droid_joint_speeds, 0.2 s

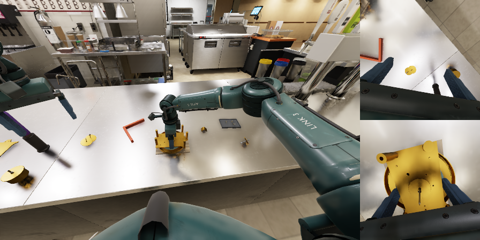R joints 92 10 -112 72 -82 70 -26, 518 -29 36, 0 0 -100, 100 -7 0, 90. L joints 110 64 -92 99 -78 104 -113, 440 341 263, 0 0 -100, -50 87 0, 110. Torso joints 328. Base. Head -8 41. Camera 113 -13 505, 75 -11 -65, -15 -99 0

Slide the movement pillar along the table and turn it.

[0.02, 0.02, -0.02, 0.10, -0.01, -0.02, 0.59, 0.27, 0.00, 0.00, 0.00, 0.00, 0.00, 0.00, 0.00, 0.00, 0.000, 0.000, 0.000, 0.00, 0.00, 0.00]
